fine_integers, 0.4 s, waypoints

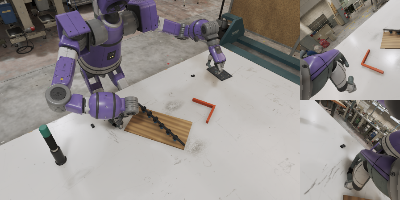R 355 -183 757, 0 0 -100, -96 -30 0, 10, tips 17 29 105, 18 65 105, 7 44 71, -10 40 63. L 481 371 932, 0 0 -100, -99 17 0, 20, tips 16 -23 106, 17 -71 107, 6 -44 74, -10 -41 66. Base. Camera 1003 -459 1596, -57 44 -69, 61 80 1
35504,-18336,75727,25271,-18642,20,1006,1741,2934,10459,1791,6486,10544,653,4393,7129,-1029,4021,6344,48063,37051,93220,20219,-24044,-23,1989,1637,-2264,10589,1672,-7141,10739,616,-4363,7437,-979,-4057,6550,0,0,0

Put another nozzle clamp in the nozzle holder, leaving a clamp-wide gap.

35485,-18363,75702,25268,-18641,22,0,1790,3428,10412,1836,6006,10492,654,4400,6626,-1029,4127,5876,48055,37041,93208,20217,-24042,-24,1987,1632,-2259,10588,1660,-7068,10733,617,-4364,7447,-981,-4056,6559,-1,-1,0
